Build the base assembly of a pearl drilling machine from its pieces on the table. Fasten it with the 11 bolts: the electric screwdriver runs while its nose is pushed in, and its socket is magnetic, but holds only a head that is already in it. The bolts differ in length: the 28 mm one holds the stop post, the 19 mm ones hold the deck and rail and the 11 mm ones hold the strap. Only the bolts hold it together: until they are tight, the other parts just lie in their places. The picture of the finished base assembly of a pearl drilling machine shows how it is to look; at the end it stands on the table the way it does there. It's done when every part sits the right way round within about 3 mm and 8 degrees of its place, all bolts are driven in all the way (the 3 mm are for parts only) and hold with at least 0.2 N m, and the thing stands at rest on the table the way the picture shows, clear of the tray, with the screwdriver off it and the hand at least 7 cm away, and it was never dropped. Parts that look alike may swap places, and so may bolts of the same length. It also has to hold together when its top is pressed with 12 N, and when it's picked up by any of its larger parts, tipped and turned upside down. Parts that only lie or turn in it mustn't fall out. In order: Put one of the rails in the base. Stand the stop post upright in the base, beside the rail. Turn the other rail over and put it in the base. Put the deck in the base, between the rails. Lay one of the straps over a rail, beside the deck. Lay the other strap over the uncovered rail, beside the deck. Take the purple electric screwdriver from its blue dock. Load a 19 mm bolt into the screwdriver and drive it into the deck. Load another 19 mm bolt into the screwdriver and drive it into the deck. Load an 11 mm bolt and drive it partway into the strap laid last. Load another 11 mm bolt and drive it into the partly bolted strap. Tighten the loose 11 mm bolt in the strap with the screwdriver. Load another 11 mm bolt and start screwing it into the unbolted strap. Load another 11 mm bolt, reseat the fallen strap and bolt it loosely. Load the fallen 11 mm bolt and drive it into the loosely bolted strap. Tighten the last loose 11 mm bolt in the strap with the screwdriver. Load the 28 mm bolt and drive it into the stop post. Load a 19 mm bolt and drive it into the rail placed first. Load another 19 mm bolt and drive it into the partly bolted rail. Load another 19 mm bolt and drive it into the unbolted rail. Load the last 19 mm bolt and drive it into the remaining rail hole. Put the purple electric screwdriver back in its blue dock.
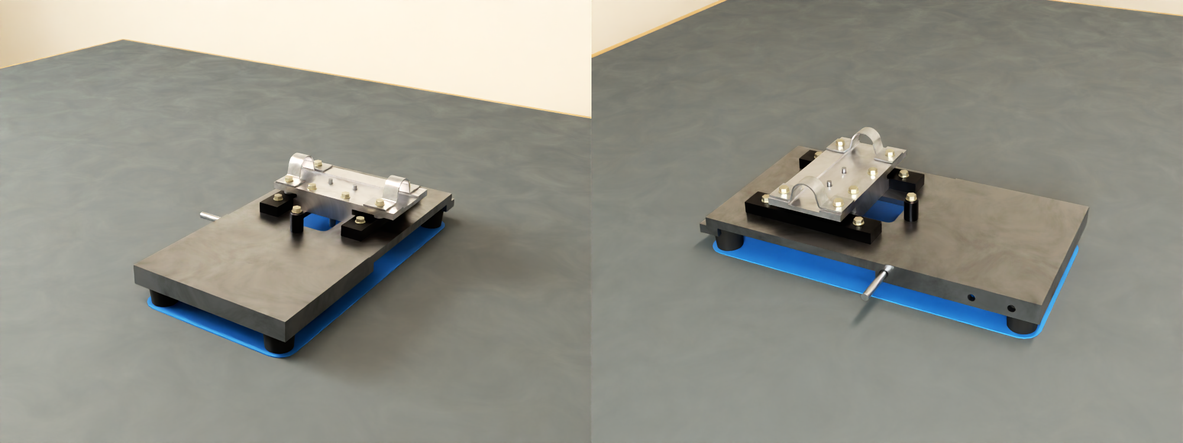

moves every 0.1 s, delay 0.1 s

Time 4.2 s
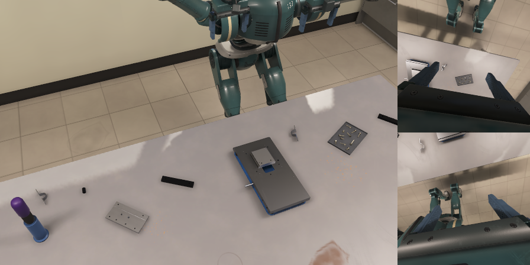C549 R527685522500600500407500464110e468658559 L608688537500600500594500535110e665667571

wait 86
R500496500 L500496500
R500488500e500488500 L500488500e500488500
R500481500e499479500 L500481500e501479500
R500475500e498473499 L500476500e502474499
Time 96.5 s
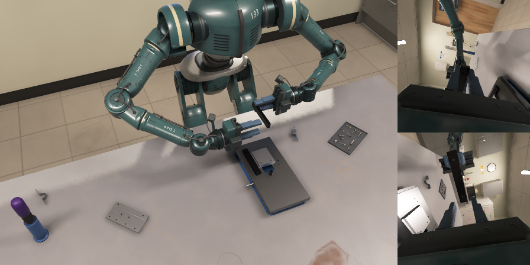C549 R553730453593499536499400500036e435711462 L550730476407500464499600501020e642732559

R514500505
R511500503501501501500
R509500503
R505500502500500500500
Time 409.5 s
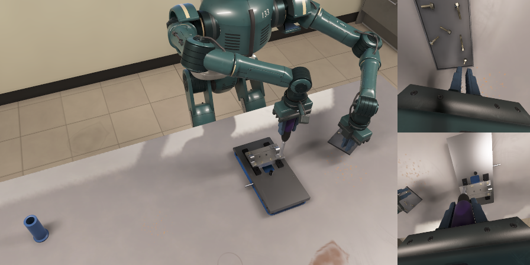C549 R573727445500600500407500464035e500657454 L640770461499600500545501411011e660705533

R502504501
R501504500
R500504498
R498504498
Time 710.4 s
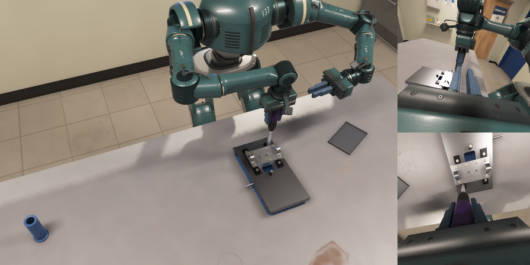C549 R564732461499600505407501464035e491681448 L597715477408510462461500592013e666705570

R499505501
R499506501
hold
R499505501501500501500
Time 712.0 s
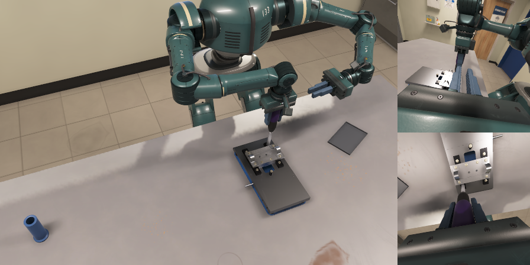C549 R564733461498600506407501464035e491682448 L597715477408510462461500592013e666705570

hold
hold
R498505501
hold
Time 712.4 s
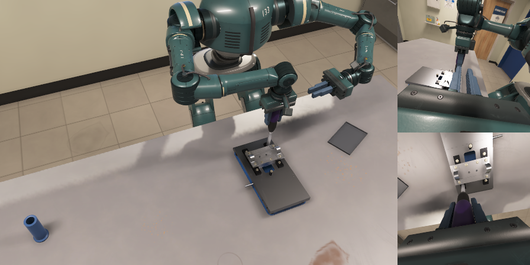C549 R564733461498600506407501464035e491682448 L597715477408510462461500592013e666705570

R499505501
R499505501
hold
hold
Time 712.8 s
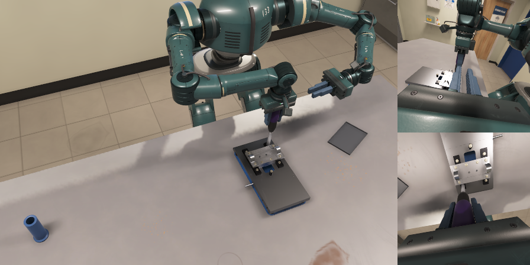C549 R564733461499600506407501464035e491682448 L597715477408510462461500592013e666705570

R499506501
hold
hold
hold
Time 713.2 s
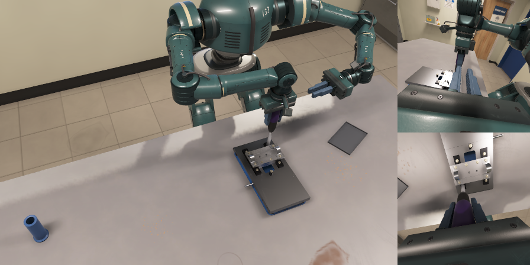C549 R564734461498600506407501464035e491682448 L597715477408510462461500592013e666705570

hold
hold
hold
hold
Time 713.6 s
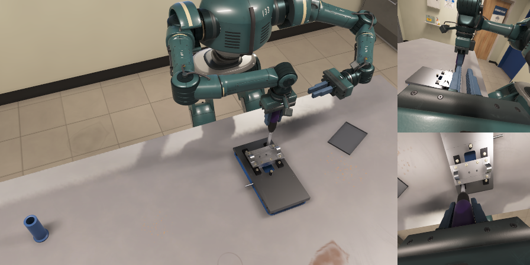C549 R565734461498600506407501464035e491682448 L597715477408510462461500592013e666705570

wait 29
R499501500
R499494500
R499486500
R499478500
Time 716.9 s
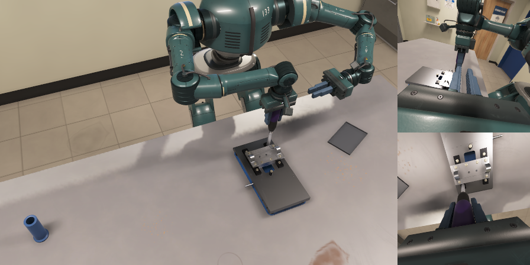C549 R565732461498600506407501464035e491681448 L597715476408510462461500592013e666705570

R500475500
R500481500
R500488500
hold
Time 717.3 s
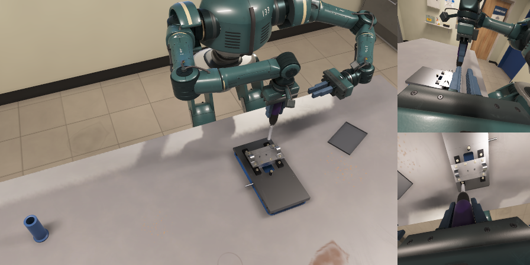C549 R564723461498600507407500464035e492677448 L597715476408510462461500592013e666705570

R500498500
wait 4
B500497500
B500493500
B500489500
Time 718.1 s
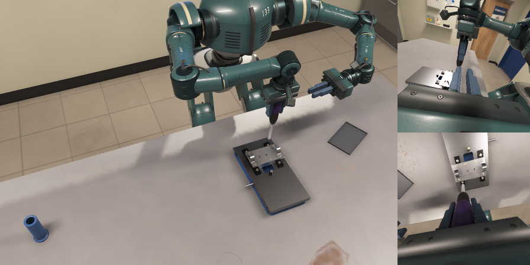C549 R564723461498600506407500464035e491676448 L597715476408510462461500592013e666705570

B500485500
B500481500
B500478500
B500474500
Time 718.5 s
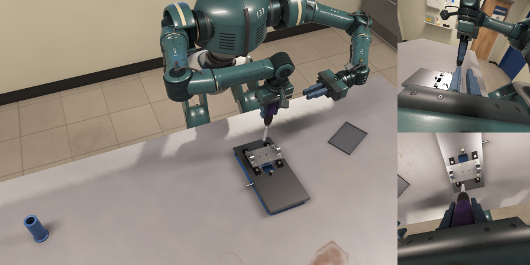C549 R558723459498600506407500464035e486676446 L591715474408510462461500592013e660705568

B500471500
B500469499
B500467499
B500465500
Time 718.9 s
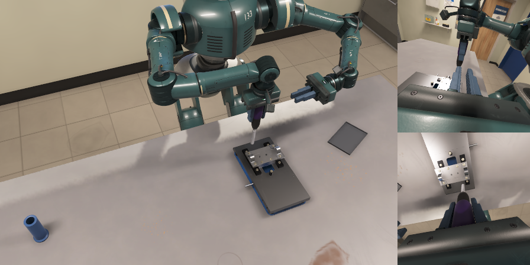C549 R546723455498600506407500464035e474676441 L579715470408510462462500592013e649705563

B500463500
B500462500
B500462500
B501462500
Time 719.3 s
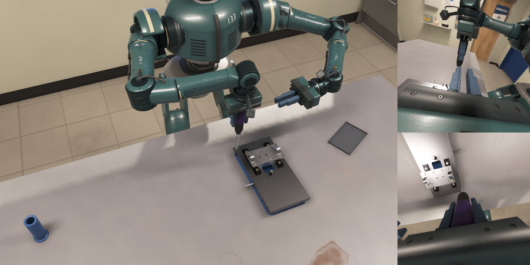C549 R531723449498600506407500464035e459676436 L564715464408510462462500592013e634705558

B501463499
B500464499
B500465500
B500466500
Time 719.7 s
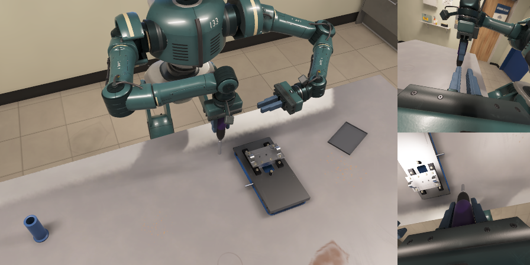C549 R516723443498600507407500464035e444676430 L549715458408510462462500592013e619705552

B500468500
B500471500
B500475500
B500478500
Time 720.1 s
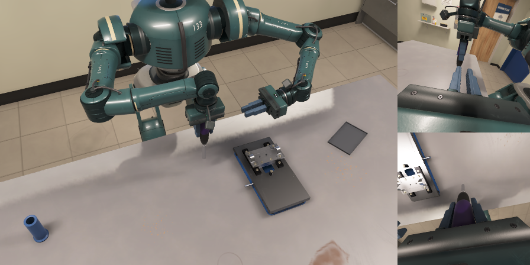C549 R503723438498600507407500464035e431677425 L536715453408510462462500592013e606705547

B500482500
B500485500
B500489499
B500493500
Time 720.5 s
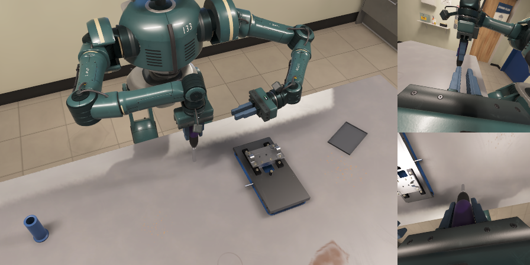C549 R495723435498600507407500464035e423677422 L528715451408510462462500592013e598705544

hold
hold
hold
hold
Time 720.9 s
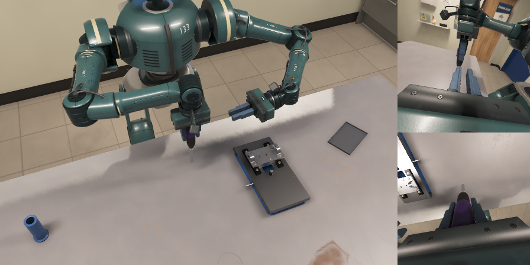C549 R494723435498600507407500464035e421677422 L526715450408510462462500592013e596705543

hold
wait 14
R500496500
R500489500
R496482499
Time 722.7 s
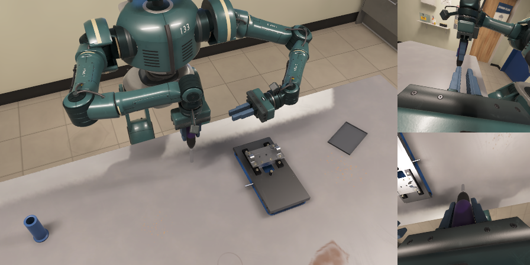C549 R494722435498600507407500464035e421676422 L526715450408510462462500592013e596705543

R489478495500502500500
R479477489500504500500
R467479485500505500500
R459481481500506500500e458485504
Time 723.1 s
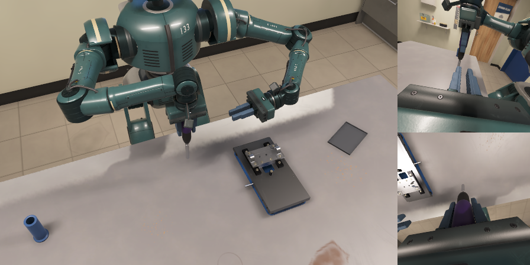C549 R489714432498600507406500467035e417673422 L526715450408510462462500592013e596705543

R455485479500507500500e454484507
R454488478500507500500
R455491478500507501500
R456494478500507501500
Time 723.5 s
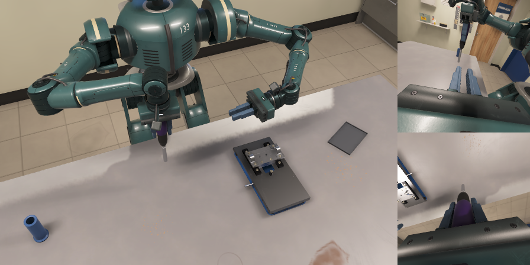C549 R470707424499600506403501476035e397668424 L526715450408510462462500592013e596704543

R455494478500508500500
R454495479500508500500
R454496478500508501500e467502516
R455498477500508501500
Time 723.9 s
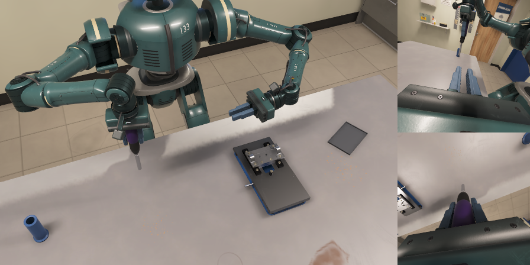C549 R450705414500600507401501488035e381670430 L526715450408510462462500592013e596704543

R455499477499508500500
R455499478499508500500
R455499479500508500500
R455498478500509500500
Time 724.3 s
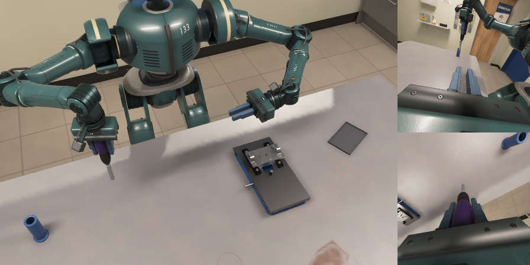C549 R430705404501600506400501500035e369672437 L526715450408510462462500592013e596705543

R455499478500509501500
R454500479500508501500e486500513
R453501478500507500500
R453501477499507500500
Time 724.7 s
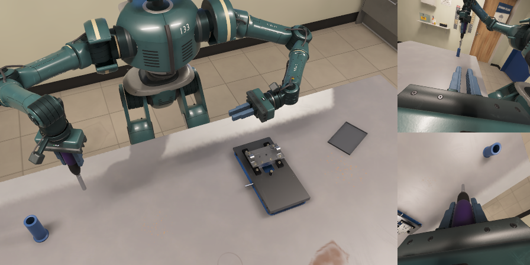C549 R411705395501600507401500512035e361674443 L526715450408510462462500592013e596705543

R454503477500507501500
R455505477500507501500
R455506478500507500500
R459508481499506500500
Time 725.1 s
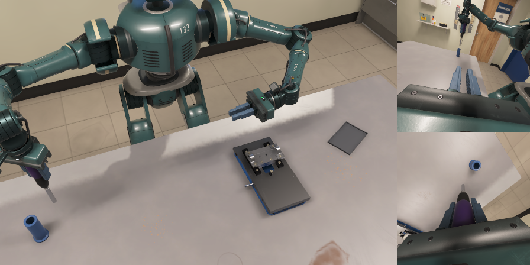C549 R390706385502600507403500523035e359675446 L526715450408510462462500592013e596705543

R467510484499505501500
R477511488500504501500
R486510492
R492507496500501500500
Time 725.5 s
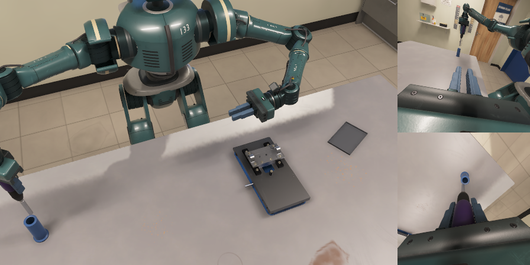C549 R375711378503600507405501531035e359676445 L526715450408510462462500592013e596705543

R497503498
hold
hold
hold
